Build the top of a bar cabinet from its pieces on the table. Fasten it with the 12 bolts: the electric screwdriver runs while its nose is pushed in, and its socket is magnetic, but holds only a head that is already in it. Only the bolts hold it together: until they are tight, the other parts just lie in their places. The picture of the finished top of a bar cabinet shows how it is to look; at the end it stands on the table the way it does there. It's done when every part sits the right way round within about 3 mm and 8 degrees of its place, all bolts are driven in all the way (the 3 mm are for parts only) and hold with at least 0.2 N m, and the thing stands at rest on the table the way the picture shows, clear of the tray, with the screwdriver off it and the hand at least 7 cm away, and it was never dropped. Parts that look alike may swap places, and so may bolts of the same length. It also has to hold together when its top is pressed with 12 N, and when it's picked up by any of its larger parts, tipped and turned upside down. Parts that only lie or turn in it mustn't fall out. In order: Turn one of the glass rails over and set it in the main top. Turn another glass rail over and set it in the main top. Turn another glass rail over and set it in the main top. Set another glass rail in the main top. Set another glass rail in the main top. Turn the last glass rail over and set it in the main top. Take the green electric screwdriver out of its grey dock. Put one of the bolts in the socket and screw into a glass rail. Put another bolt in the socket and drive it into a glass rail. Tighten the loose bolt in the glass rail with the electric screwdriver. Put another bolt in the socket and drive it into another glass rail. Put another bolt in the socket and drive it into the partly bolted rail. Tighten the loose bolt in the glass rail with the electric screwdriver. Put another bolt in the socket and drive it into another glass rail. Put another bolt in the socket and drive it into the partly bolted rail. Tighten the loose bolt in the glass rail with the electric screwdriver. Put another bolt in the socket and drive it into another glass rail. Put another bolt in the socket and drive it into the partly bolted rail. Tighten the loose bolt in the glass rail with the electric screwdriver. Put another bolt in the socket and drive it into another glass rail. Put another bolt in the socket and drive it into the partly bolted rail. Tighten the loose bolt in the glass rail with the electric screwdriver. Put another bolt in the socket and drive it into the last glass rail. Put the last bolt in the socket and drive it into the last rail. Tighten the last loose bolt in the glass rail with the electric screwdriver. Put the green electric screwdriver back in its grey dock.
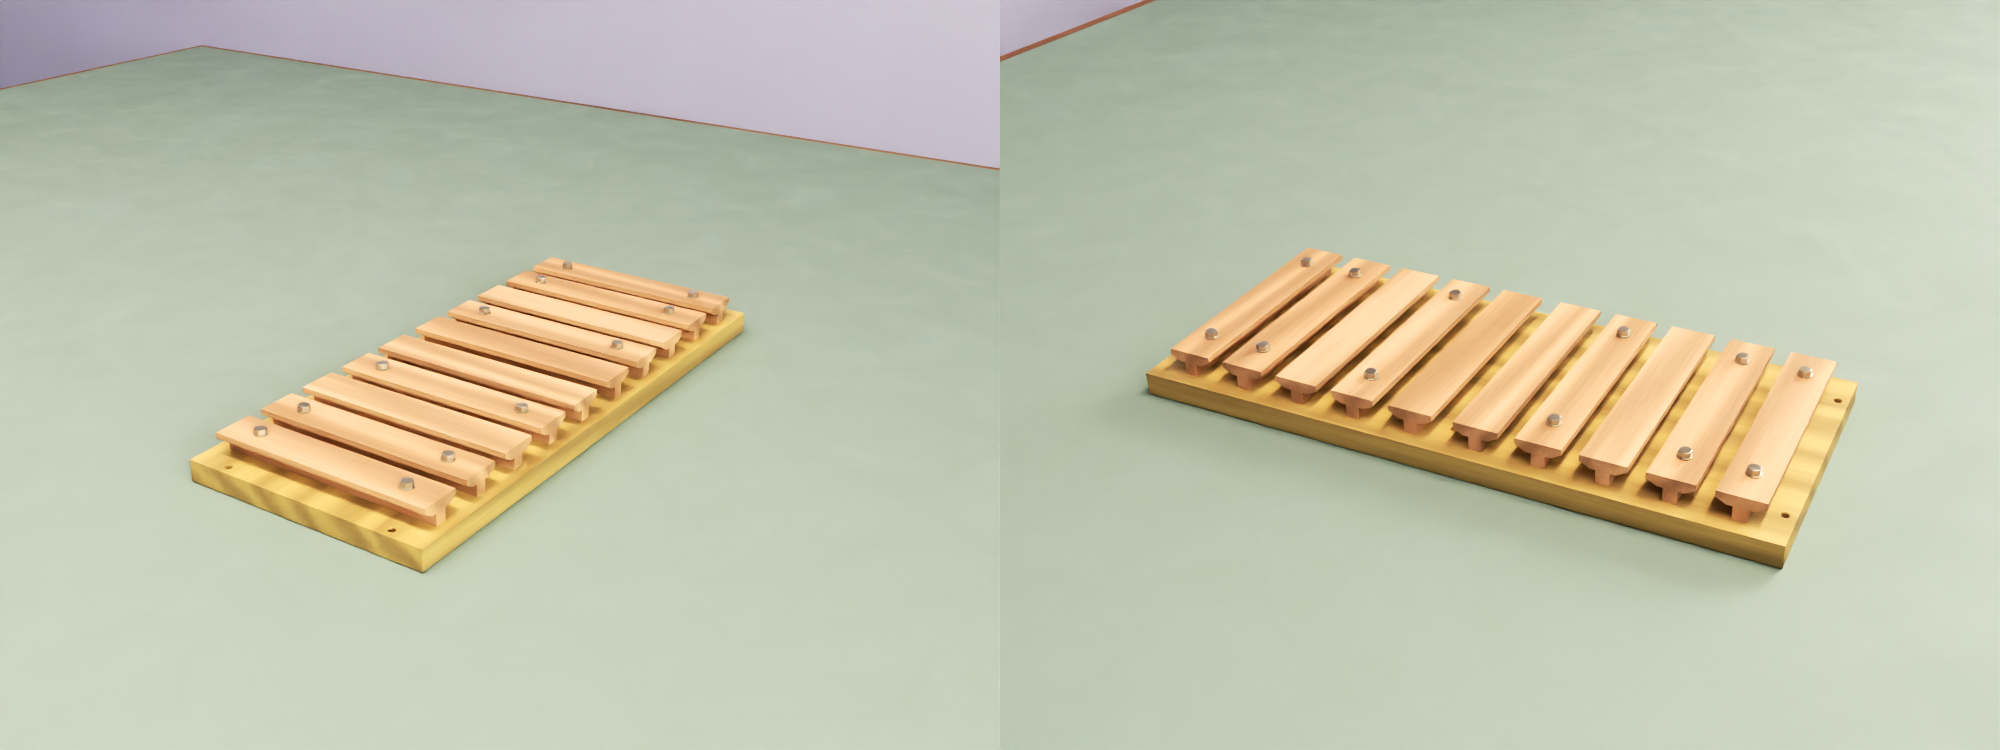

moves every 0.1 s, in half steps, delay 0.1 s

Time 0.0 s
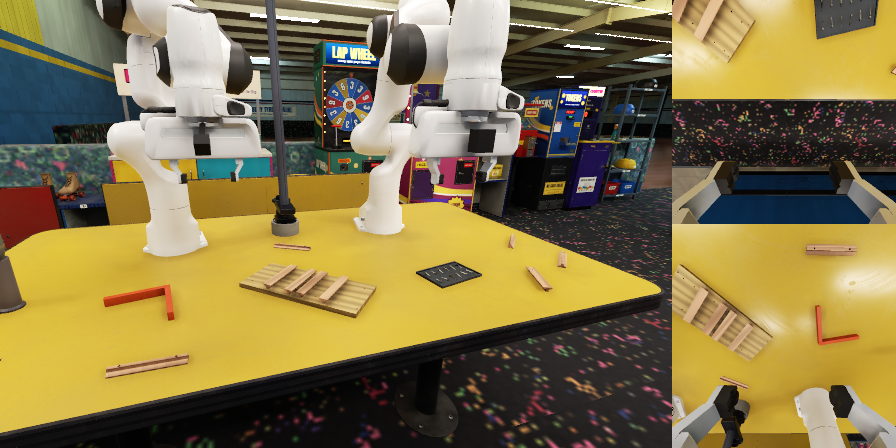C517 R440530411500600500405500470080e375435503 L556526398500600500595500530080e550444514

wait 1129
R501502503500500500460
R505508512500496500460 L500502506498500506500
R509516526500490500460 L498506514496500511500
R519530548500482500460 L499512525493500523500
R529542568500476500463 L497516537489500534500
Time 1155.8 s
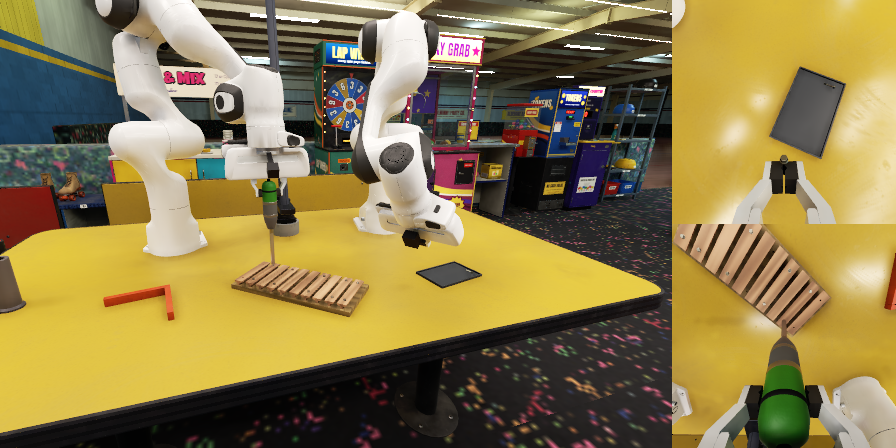C517 R460546454500600500405500469036e371435505 L557574448534577554585499447002e544450504

L486496504519440493500
L484498504520440496500
L484496504519440500500e510530468
L486494504520440502500
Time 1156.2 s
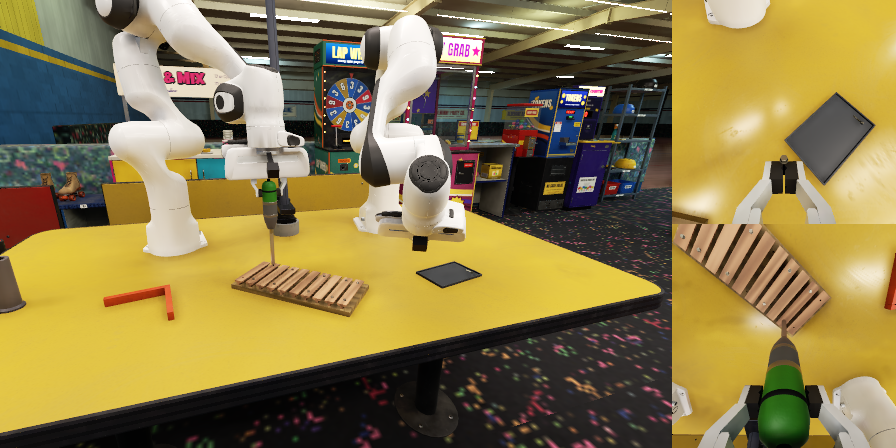C517 R460546454500600500405500469036e371435505 L553573449509568573599499489002e545456497

L484492504520440504500
L485494502520440504500
L485494500519440506500
L486494498518440510500
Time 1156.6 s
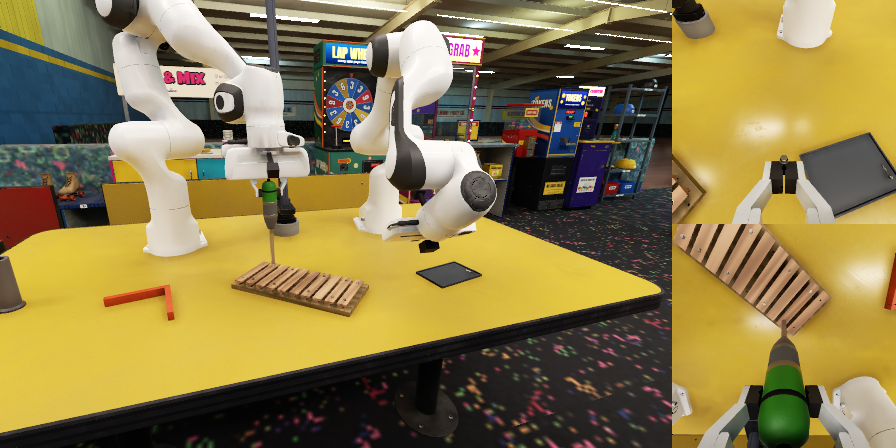C517 R460546454500600500405500469036e371435505 L550571449474557578595499532002e550460493

L485494500515440511500
L484494499515438513500
L484494497512438514500
L488494498512438516500
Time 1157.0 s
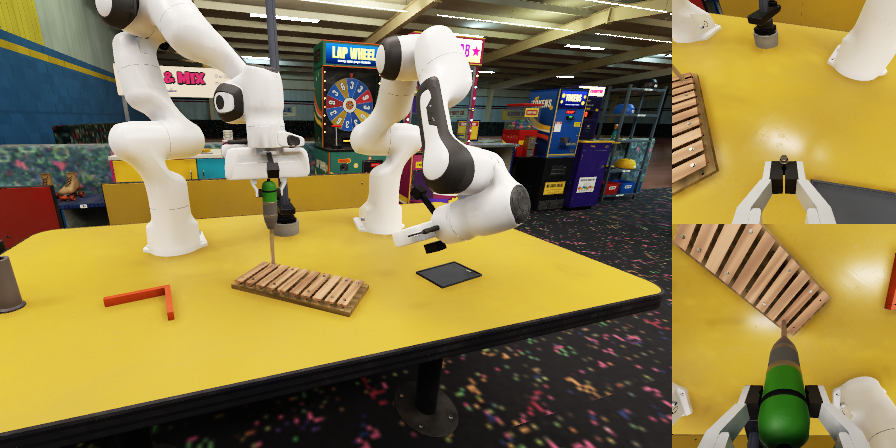C517 R460546454500600500405500469036e371435505 L546570449438544565572499569002e557460493

L488494498510438516500
L489496496507438517500
L487494496505440518500
L489492496505440518500
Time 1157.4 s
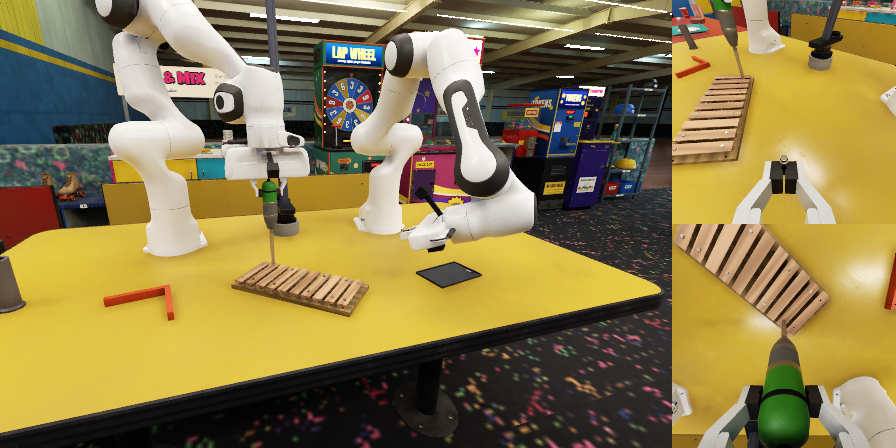C517 R460546454500600500405500469036e371435505 L543569448414533539541500591002e561458496

L490492497503438518500
L490494497500438519500
L482496497498442518500
L475498494497446516500
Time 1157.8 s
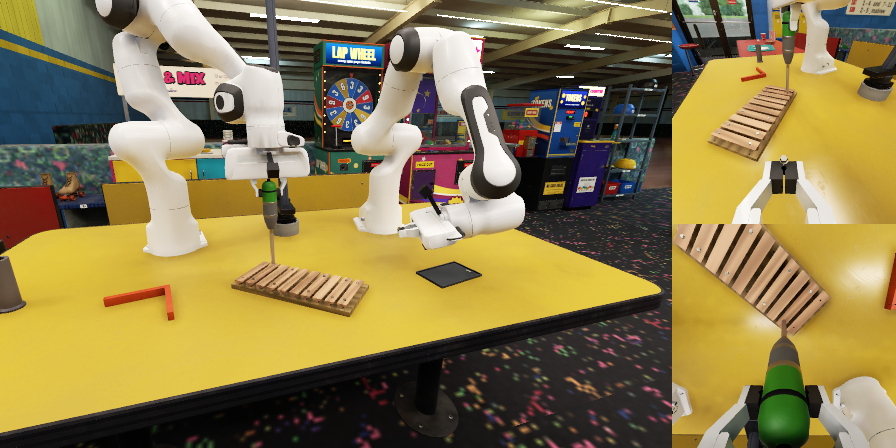C517 R460546454500600500405500469036e371435505 L540567447402519498498500600002e564454502

L469498492497462510500
L469500492499480504500
L475500494
L490500497
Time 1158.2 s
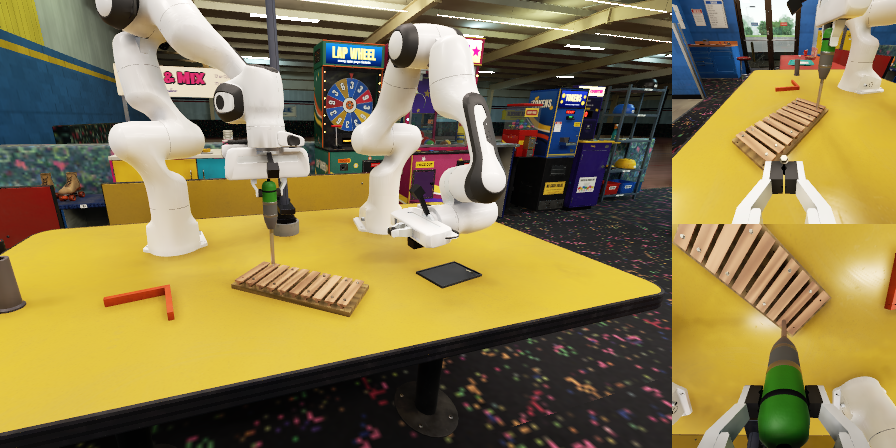C517 R460546454500600500405500469036e371435505 L534567445405510471471500596002e563452505

hold
hold
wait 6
L500500500500498500500
hold
